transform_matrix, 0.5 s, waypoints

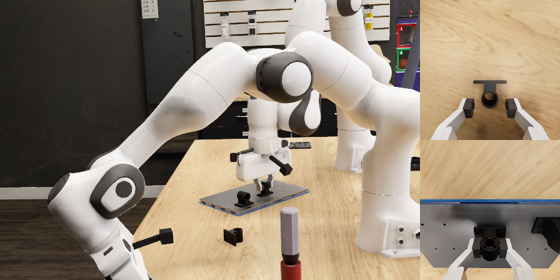R 365 13 48, 0 -1 -100, 69 72 -1, 23. L 570 699 42, -54 -19 -82, -33 94 0, 44. Camera 285 1829 600, 13 -97 -22, -99 -12 -5
right matrix: -0.724 0.690 -0.001 0.365 0.690 0.724 -0.008 0.013 -0.005 -0.007 -1.000 0.048; gripper: 0.023
left matrix: -0.773 -0.334 -0.539 0.570 -0.277 0.942 -0.188 0.699 0.571 0.004 -0.821 0.042; gripper: 0.044

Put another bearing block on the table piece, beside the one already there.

right matrix: -0.727 0.686 -0.001 0.365 0.686 0.727 0.001 0.014 0.001 0.000 -1.000 0.043; gripper: 0.000
left matrix: -0.773 -0.347 -0.531 0.564 -0.289 0.938 -0.192 0.697 0.565 0.005 -0.825 0.023; gripper: 0.004
